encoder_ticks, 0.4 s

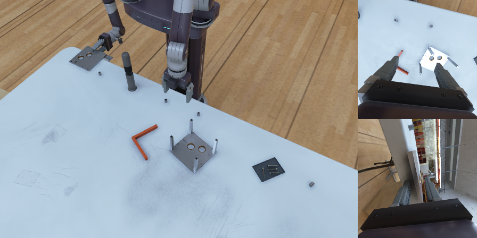R joints 108 100 33 60 -108 -86 77, 217 -397 764, 100 0 -1, 1 0 100, 38. L joints 15 21 29 95 0 36 -15, 433 289 1001, 0 0 -100, 0 100 0, 94. Torso joints 776. Base. Camera 1066 669 1863, -50 -30 -81, -50 86 0
3279,3186,2428,2727,822,1072,2928,38,2221,2285,2375,3125,2048,2456,1875,94,776,0,0,2048

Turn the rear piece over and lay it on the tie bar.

3279,3192,2425,2723,820,1068,2933,7,2221,2286,2375,3124,2048,2456,1875,94,776,0,0,2048
